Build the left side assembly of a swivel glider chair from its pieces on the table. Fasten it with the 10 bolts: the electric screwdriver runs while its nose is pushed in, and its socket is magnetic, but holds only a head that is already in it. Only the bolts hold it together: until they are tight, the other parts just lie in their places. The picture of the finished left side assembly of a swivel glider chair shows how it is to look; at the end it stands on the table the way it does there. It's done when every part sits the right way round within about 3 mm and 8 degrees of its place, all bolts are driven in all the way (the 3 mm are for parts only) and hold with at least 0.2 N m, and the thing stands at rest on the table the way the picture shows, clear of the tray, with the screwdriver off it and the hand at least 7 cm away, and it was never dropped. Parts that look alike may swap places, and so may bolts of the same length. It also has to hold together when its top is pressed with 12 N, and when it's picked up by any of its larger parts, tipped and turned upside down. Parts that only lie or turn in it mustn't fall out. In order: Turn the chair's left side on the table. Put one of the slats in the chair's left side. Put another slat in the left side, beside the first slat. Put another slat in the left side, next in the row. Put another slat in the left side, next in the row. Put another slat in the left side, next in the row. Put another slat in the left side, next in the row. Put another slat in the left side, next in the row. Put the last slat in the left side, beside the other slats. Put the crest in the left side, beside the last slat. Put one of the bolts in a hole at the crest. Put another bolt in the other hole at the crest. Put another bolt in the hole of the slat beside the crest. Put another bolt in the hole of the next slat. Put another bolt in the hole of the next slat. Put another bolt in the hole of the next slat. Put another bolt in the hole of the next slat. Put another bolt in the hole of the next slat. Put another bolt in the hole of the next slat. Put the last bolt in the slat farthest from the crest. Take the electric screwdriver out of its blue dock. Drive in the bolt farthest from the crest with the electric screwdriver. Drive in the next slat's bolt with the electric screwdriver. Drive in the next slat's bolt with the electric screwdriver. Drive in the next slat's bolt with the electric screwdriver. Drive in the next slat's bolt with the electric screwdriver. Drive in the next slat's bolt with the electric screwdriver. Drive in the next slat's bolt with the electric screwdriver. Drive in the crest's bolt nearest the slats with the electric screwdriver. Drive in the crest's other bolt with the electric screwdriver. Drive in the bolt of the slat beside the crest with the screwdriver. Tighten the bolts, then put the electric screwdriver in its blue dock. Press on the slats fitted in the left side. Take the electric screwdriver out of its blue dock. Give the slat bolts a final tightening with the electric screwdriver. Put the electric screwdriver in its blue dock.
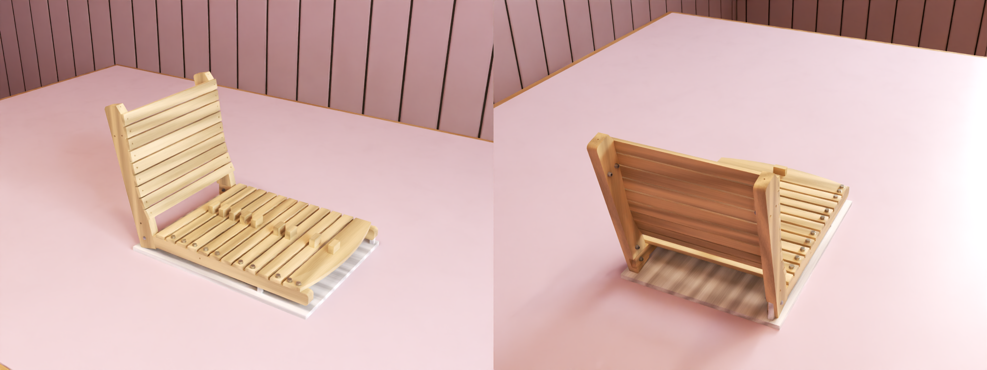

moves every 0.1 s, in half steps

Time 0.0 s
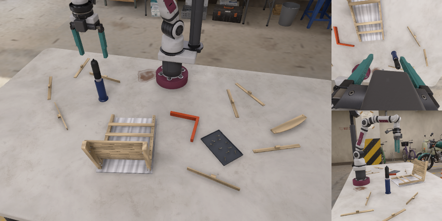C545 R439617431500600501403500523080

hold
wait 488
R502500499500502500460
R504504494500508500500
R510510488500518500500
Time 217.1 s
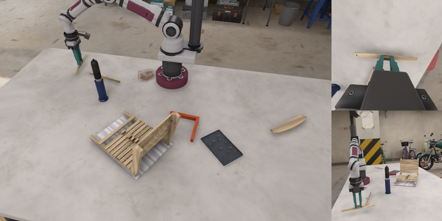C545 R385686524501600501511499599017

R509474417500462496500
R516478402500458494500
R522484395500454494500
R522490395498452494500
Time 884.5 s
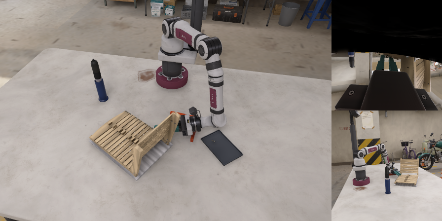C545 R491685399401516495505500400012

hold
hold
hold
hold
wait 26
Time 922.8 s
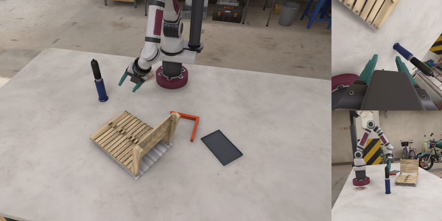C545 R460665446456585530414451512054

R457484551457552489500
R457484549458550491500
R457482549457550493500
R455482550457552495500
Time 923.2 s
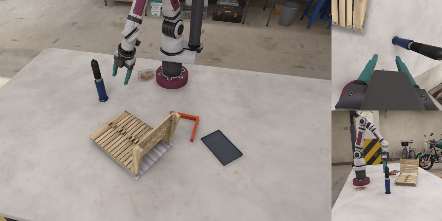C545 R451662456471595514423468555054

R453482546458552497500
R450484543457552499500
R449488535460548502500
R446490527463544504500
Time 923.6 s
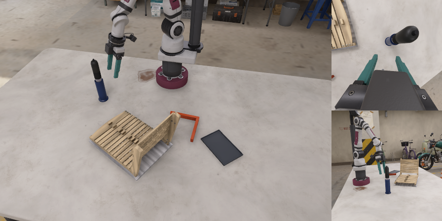C545 R442659463474596495447490584054

R453492518472534504500
R463494510481522505500
R477498502491510504500
R488500502497504503500
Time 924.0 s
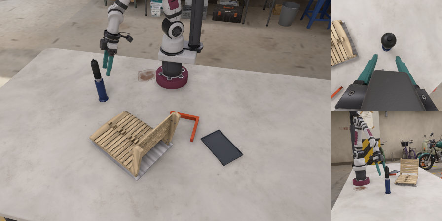C545 R436659465470595486459501591054

R496500501
hold
hold
hold
hold
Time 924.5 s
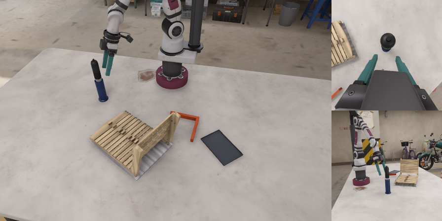C545 R435659465470594487460500592054

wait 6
R497500499500500500492
R492504495
R481508490
R470512484
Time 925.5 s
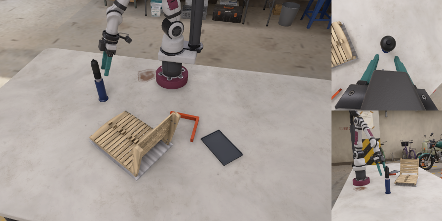C545 R434659464470594487460500592046

R462510480
R462506480
R468504482
R478502487
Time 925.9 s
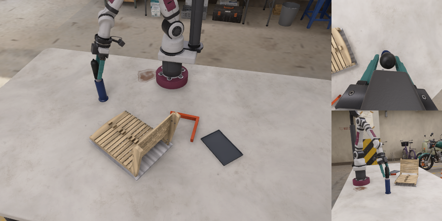C545 R426661460470595487460500592046

R486500491
hold
R497500499
R498500501500500500460
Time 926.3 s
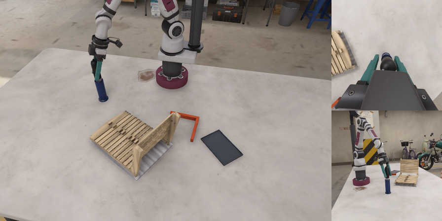C545 R424661459470594487460500592046

R500500500500500500460
R500500500500500500460
R500500500500500500468
hold
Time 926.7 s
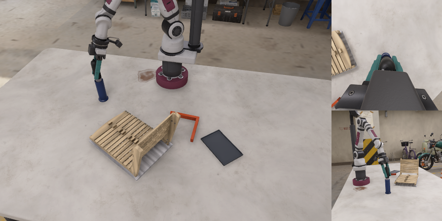C545 R424661459470594487460500592032

hold
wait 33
R501496497
R502486499
R502468499
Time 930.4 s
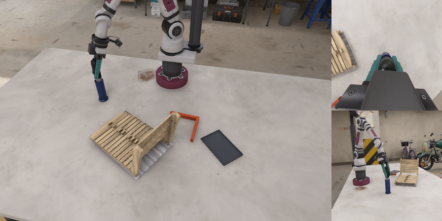C545 R425660459470594487460500592031

R500446500
R499430498
R499422498
R502420499
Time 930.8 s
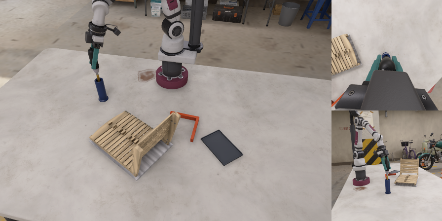C545 R424645459470594487460500592031

R502420499
R505422496
R513428484497498499500
R528442468497496497500
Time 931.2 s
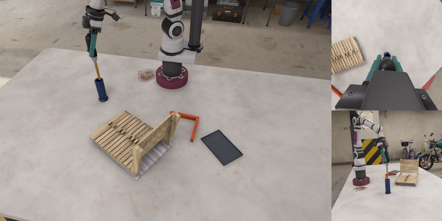C545 R427630457470594486459501591031

R548464445496492495500
R563486429498490494500
R572502421498488494500
R579512420500484496500
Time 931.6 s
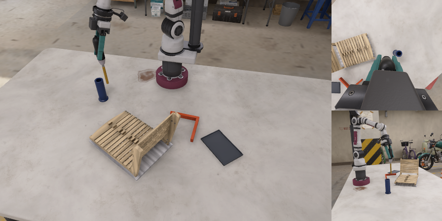C545 R439628443474595484454502589031

R581516422501482497500
R582516423501484497500
R579516422501484497500
R579516422501484497500
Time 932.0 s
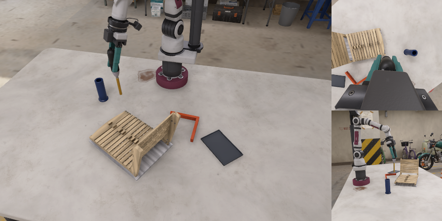C545 R455631427475596483444500583031

R584516423499484498500
R586516424498484501500
R588518423498482501500
R586518424498482501500
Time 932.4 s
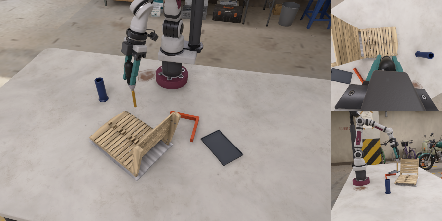C545 R472635412476595481435499576031

R586518424496482500500
R583524427496482500500
R578532429496482501500
R565540441498484501500
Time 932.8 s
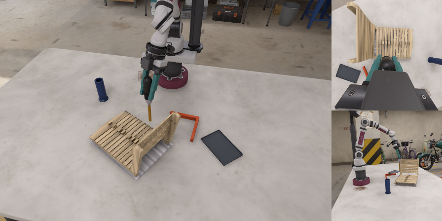C545 R488640397476594477427498568031

R547546460497490499500
R528546478497494499500
R514536492
R504522499
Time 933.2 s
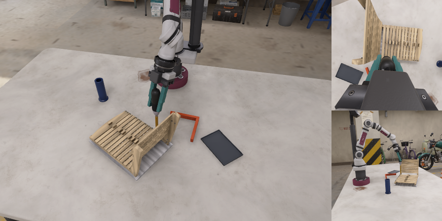C545 R493649393478594475424499565031

R501510502
hold
hold
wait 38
R506502504
